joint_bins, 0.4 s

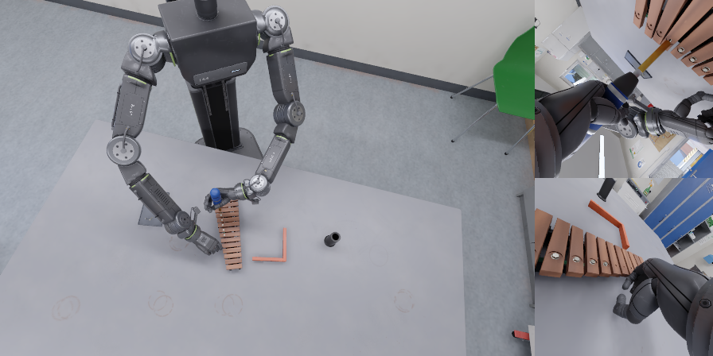R joints 61 38 -100 57 130 -15 -55, 613 -229 12, 11 9 -99, 78 60 14, 4, tips 15 27 90, 15 51 91, 5 36 62, -8 33 55, -18 33 50. L joints 47 2 -66 56 -56 48 -6, 518 -195 153, 50 -86 -13, 86 47 21, 0, tips 14 -48 101, 18 -59 104, 4 -34 102, -10 -49 102, -23 -48 90. Torso joints 776. Base. Camera 851 -162 1137, -35 19 -92, 38 92 5

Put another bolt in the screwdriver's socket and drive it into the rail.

128 128 128 128 128 128 128 10 128 128 128 128 128 128 128 128 128 128 128 128 128 128 128 128 128 128 128 128 128 128 0 128 128 128 128 128 128 128 128 128 128 128 128 128 128 128 128 128 128 128
